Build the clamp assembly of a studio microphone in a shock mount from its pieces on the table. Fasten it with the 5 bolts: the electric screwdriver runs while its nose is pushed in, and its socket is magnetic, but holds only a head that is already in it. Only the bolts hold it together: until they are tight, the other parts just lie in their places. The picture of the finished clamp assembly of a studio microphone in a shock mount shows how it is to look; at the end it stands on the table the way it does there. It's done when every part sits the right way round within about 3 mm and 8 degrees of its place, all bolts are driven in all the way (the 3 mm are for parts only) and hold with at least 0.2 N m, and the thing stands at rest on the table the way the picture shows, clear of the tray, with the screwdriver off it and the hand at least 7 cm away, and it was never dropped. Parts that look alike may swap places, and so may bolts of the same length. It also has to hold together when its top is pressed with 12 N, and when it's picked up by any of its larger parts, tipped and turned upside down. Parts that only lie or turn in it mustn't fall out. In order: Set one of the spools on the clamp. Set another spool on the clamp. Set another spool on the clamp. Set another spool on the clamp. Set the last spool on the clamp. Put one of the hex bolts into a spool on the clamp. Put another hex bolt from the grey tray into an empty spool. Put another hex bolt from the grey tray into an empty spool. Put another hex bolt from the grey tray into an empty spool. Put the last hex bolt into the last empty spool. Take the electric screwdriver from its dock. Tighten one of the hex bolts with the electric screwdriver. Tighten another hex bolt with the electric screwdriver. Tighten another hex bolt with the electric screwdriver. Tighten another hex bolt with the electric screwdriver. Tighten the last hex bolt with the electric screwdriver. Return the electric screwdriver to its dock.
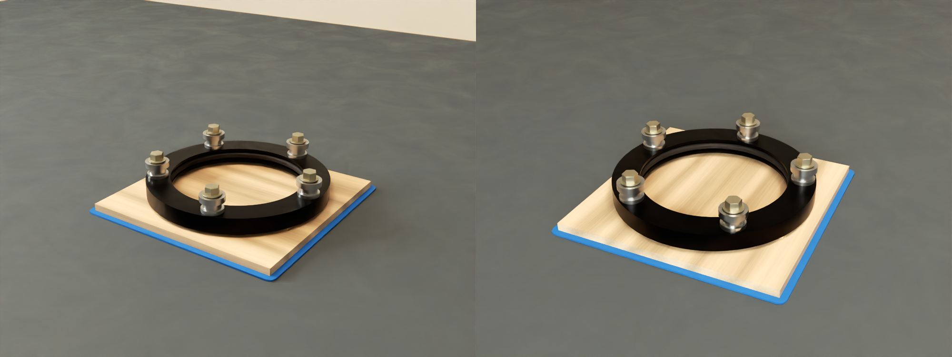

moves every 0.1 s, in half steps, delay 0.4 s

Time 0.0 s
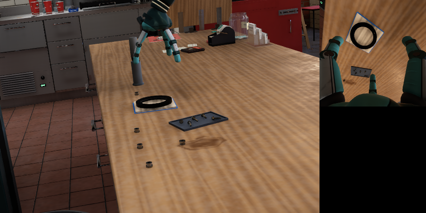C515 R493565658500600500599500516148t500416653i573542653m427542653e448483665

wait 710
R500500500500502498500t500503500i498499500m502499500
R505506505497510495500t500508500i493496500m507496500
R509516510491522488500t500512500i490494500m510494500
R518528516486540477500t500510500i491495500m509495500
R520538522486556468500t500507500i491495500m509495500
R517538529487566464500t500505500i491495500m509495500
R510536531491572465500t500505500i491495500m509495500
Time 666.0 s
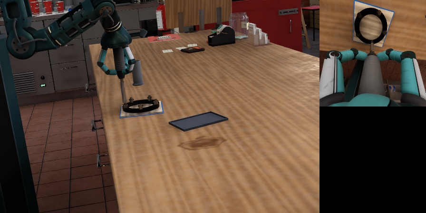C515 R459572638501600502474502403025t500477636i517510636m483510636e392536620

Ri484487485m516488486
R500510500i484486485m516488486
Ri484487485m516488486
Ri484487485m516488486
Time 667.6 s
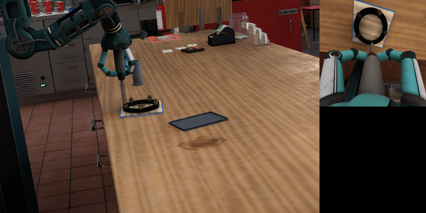C515 R459574638501600500474500403025t500477636i517510636m483510636e392536620

Ri484487485m516488486
Ri484487485m516488486
R500510500i484487485m516488486
Ri484487485m516487486
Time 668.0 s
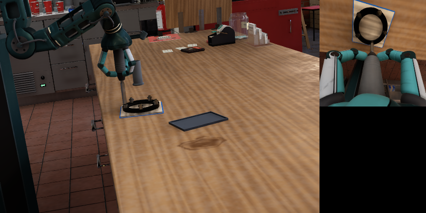C515 R459574638501600500474500403025t500477636i517510636m483510636e391536620

Ri484487485m516487486
Ri484487485m516487486
Ri484487485m516487486
Ri484487485m516487486
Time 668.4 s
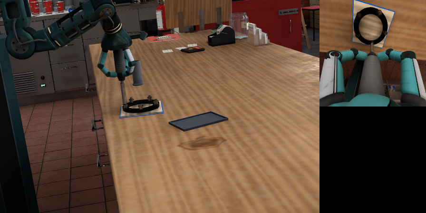C515 R459574638501600500474500403025t500477636i517510636m483510636e391536620

Ri484487485m516487486
Ri484487485m516487486
Ri484487485m516487486
Ri484487485m516487486
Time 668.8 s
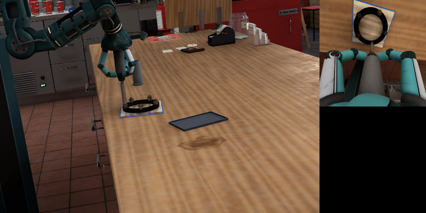C515 R459575638501600500474500403025t500477636i517510636m483510636e391536620

Ri484487485m516487486
Ri484487485m516487486
Ri484487485m516487486
Ri484487485m516487486
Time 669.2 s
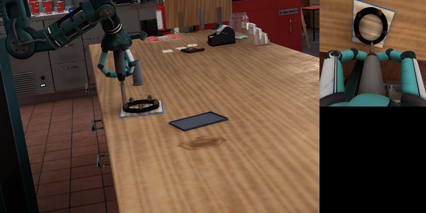C515 R459575638502600500475500403025t500477636i517510636m483510636e391536620

Ri484487485m516487486
Ri484487485m516487486
Ri484487485m516487486
Ri484487485m516487486
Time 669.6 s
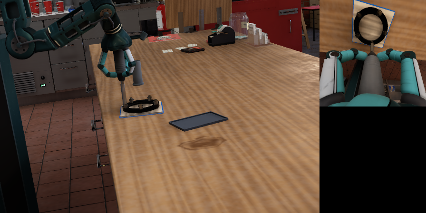C515 R459575638501600500474500403025t500477636i517510636m483510636e391536620

R500490500i484487485m516487486
R500448498i484487485m516487486
R500426498t500516488i484487485m516487486
R500448500i484487485m516487486
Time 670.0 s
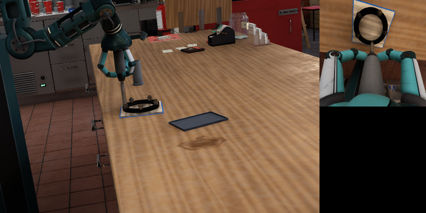C515 R459575638501600500474500403025t500477636i517510636m483510636e391536620

R500484500i484487485m516487486
Ri484487485m516487486
Ri484487485m516487486
Ri484487485m516487486
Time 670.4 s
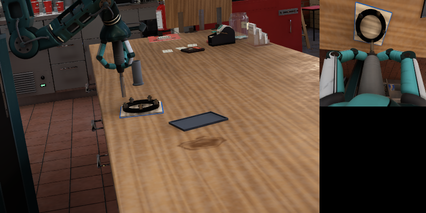C515 R459566638502600500474500403025t500477636i517510636m483510636e394536620

Ri484487485m516487486
Ri484487485m516487486
Ri484487485m516487486
Ri484487485m516487486
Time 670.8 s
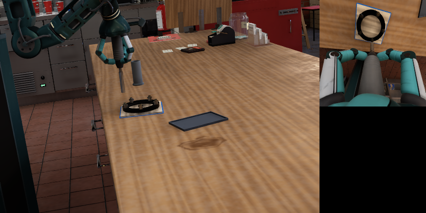C515 R459564638501600500474500403025t500477636i517510636m483510636e396536620

Ri484487485m516487486
Ri484487485m516487486
Ri484487485m516487486
Ri484487485m516487486
Ri484487485m516487486
Ri484487485m516487486
Ri484487485m516487486
Ri484487485m516487486
Ri484487485m516487486
Ri484487485m516487486
Ri484487485m516487486
Ri484487485m516487486
Ri484487485m516487486
Ri484487485m516487486
Ri484487485m516487486
Ri484487485m516487486
Ri484487485m516487486
Ri484487485m516487486
Ri484487485m516487486
Ri484487485m516487486
Ri484487485m516487486
Ri484487485m516487486
Ri484487485m516487486
Ri484487485m516487486
Ri484487485m516487486
Ri484487485m516487486
Ri484487485m516487486
Ri484487485m516487486
Ri484487485m516487486
Ri484487485m516487486
Ri484487485m516487486
Ri484487485m516487486
Ri484487485m516487486
Ri484487485m516487486
Ri484487485m516487486
Ri484487485m515487486
Ri484487486m515487487
Ri484487486m516487487
Ri484487486m516487487
Ri484487485m516487486
Ri484487485m516487486
Ri484487485m515487486
Ri484487486m515487487
Ri484487486m515487487
Ri484487485m516487486
Ri484487485m516487486
Ri484487485m515487486
Ri484487486m515487487
Ri484487486m515487487
Ri484487485m515487486
Ri484487485m515487486
Ri484487486m515487487
Ri484487486m515487487
Ri484487486m515487487
Ri484487485m515487486
Ri484487485m515487486
Ri484487486m515487487
Ri484487486m515487487
Ri484487486m515487487
Ri484487485m515487486
Ri484487485m515487486
Ri484487486m515487487
Ri484487486m515487487
Ri484487486m515487487
Ri484487485m515487486
Ri484487485m515487486
Ri484487486m515487487
Ri484487486m515487487
Ri484487486m515487487
Ri484487485m515487486
Ri484487485m515487486
Ri484487486m515487487
Ri484487486m515487487
Ri484487486m515487487
Ri484487485m515487486
Ri484487485m515487486
Ri484487486m515487487
Ri484487486m515487487
Ri484487486m515487487
R501494512500498500500i484487485m515487486
R502490533500496500500i485487485m515487486
R504488550500494500500i485487486m515487487
R505486563500492500500i485487486m515487487
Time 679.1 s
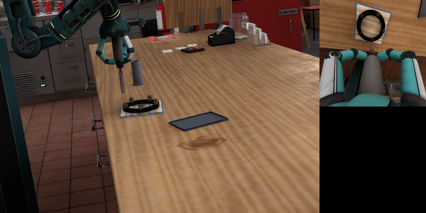C515 R459564638501600500474500403025t500477636i517510636m483510636e396536620

R506482575500492500500i484487486m515487487
R505478589502490500500i484487486m515487487
R508476599502488500500i485487486m515487487
R507476603502486500500i485487486m515487487
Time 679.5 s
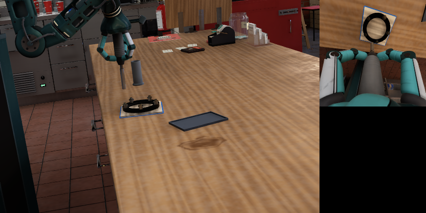C515 R460562646501600500478500403025t500477636i517510636m483510636e398536621

R507478603502486500500i485487486m515487487
R505480604502486500500i485487486m515487487
R505482604502486500500i485487486m515487487
R507482603500488500500i485487486m515487487
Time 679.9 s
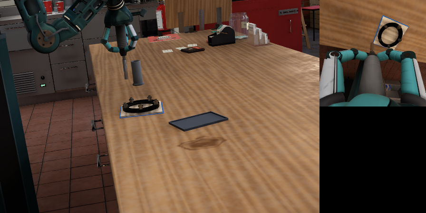C515 R461558666501600499486500401025t500477636i517510636m483510636e405535626

R509484603502488500500i485487486m515487487
R509488605502486500500i485487486m515487487
R509492605502486500500i485487486m515487487
R508494607502488500500i485487486m515487487
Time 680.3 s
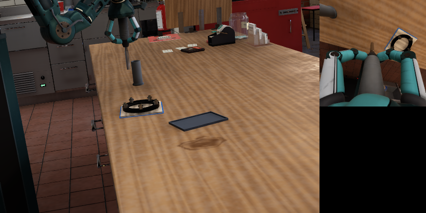C515 R462554687501600500495500400025t500477636i517510636m483510636e415531637

R509496605502488500500i485487486m515487487
R509498605502486500500i485487486m515487487
R509500597502488500500i485487486m515487487
R506502585504490499500i485487486m515487487
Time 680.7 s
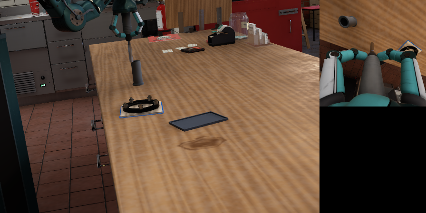C515 R464552713501600499506499400025t500477636i517510636m483510636e422524652

R504506559504492499500i485487486m515487487
R504514524i485487486m515487487
R503514503i485487486m515487487
Ri485487486m515487487
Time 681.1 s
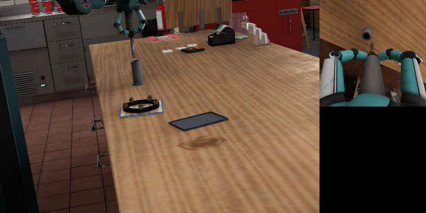C515 R465552736501600499516499401025t500477636i517510636m483510636e428512667

R501500498i485487486m515487487
Ri485487486m515487487
Ri485487486m515487487
Ri485487486m515487487
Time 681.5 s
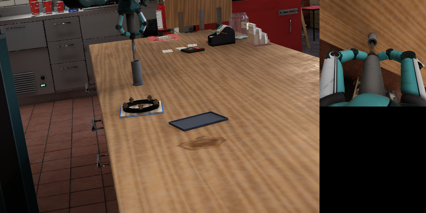C515 R465555741501600500518500402025t500477636i517510636m483510636e429507672

Ri485487486m515487487
Ri485487486m515487487
Ri485487486m515487487
Ri485487486m515487487
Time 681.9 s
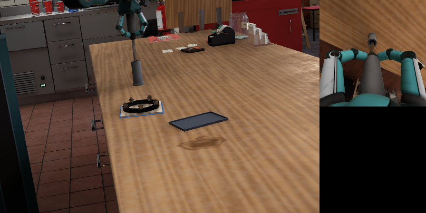C515 R466556741501600500518500402025t500477636i517510636m483510636e429507671

Ri485487486m515487487
Ri485487486m515487487
Ri485487486m515487487
Ri485487486m515487487
Ri485487486m515487487
Ri485487486m515487487
Ri485487486m515487487
Ri485486486m515487487
Ri485486486m515487487
Ri485486486m515487487
Ri485486486m515487487
Ri485486486m515487487
Ri485486486m515487487
Ri485486486m515487487
Ri485486486m515487487
Ri485486486m515487487
Ri485486486m515487487
Ri485486486m515487487
Ri485486486m515487487
Ri485486486m515487487
Ri485486486m515487487
Ri485486486m515487487
Ri485486486m515487487
Ri485486486m515487487
Ri485486486m515487487
Ri485486486m515487487
Ri485486486m515487487
Ri485486486m515487487
Ri485486486m515487487
Ri485486486m515487487
Ri485486486m515487487
Ri485486486m515487487
Ri485486486m515487487
Ri485486486m515487487
R500502500i485486486m515487487
R498510500i485486486m515487487
R498522500t500517487i485486486m515487487
R498534500i485486486m515487487
R500542500i485486486m515487487
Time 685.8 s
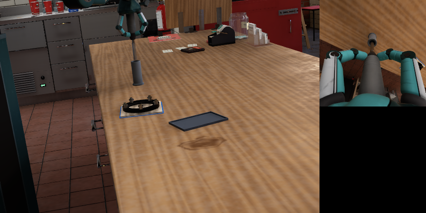C515 R466556741501600501518500402025t500477636i517510636m483510636e429507671

R500548498i485486486m515487487
R500546498i485486486m515487487
R500536498i485486486m515487487
R500528500i485486486m515487487
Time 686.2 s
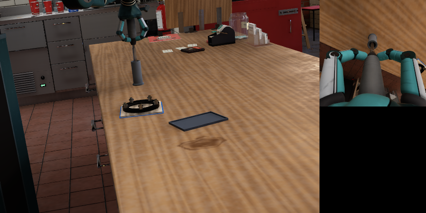C515 R465562742501600500518500402025t500477636i517510636m483510636e429508671

R500526500i485486486m515487487
R500522500i485486486m515487487
R500518498i485486486m515487487
R500516500i485486486m515487487
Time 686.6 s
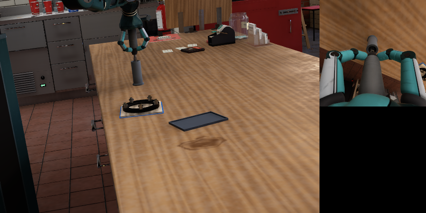C515 R465572741501600500518500402025t500477636i517510636m483510636e429508671

R500516500i485486486m515487487
R500514500i485486486m515487487
R500510498i485486486m515487487
Ri485486486m515487487
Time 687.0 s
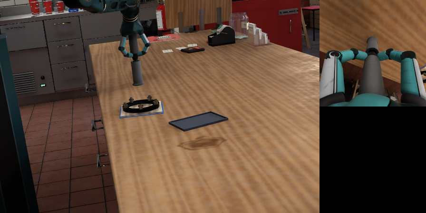C515 R466576741501600500518500402025t500477636i517510636m483510636e429507672

R500500500i485486486m515487487
Ri485486486m515487487
Ri485486486m515487487
Ri485486486m515487487
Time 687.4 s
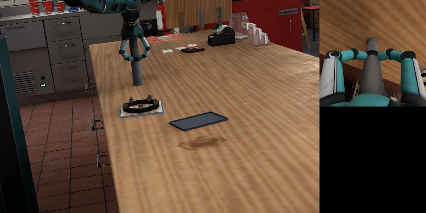C515 R466580741501600500518500402025t500477636i517510636m483510636e430506672

Ri485486486m515487487
Ri485486486m515487487
Ri485486486m515487487
Ri485486486m515487487
R500500500t500514490i487490489m513490490
Rt500505497i495495497m505495497
Rt500499500i500500501m500500501
Rt500499500i501500500m499500500
Rt500499499i501501499m499501499
Rt500498499i501501499m499501499
Rt500496499i505503499m495503499
Rt500491500i510506499m491505499
Rt500494500i508505500m492505500
Rt500498501m495503501
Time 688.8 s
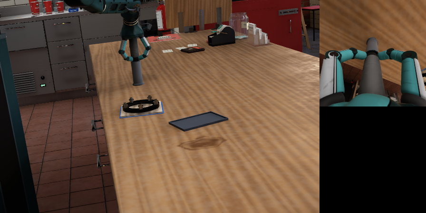C515 R466580741501600501518501402029t500475637i519511637m481511637e430506672

Ri501500501m499501501
R500492500
R500480500
R500460500
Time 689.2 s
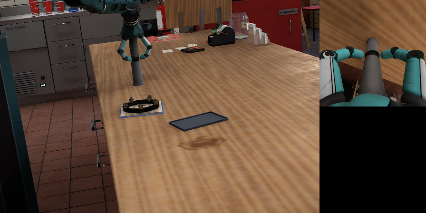C515 R466580741501600501518501402046t500467636i527515636m474515636e430506672

R498442499
R500430498
R500424498
R500426500
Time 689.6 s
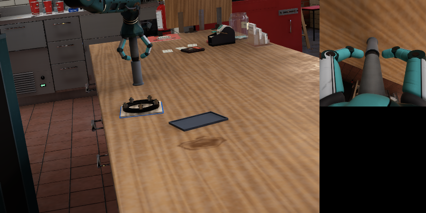C515 R466578742501600501518500402047t500468637i528516637m472516637e429507672

R500432502
R500448502
R500468502
R500486500
